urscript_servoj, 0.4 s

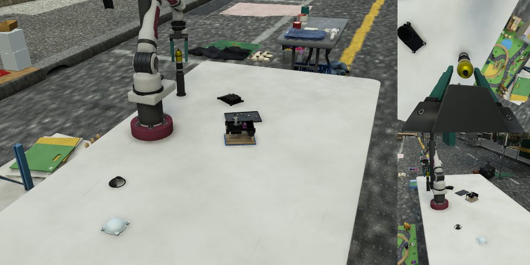R joints -100 31 90 -25 80 149, -66 393 934, 5 -15 -99, -94 -33 0, 52. Camera 815 -1242 1535, -39 79 -47, 91 42 -4
servoj([-1.7539, 0.5431, 1.5648, -0.4288, 1.4028, 2.6018])
rq_move(91)

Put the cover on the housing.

servoj([-1.7430, 0.6282, 1.2834, -0.5269, 1.6541, 2.4383])
rq_move(8)
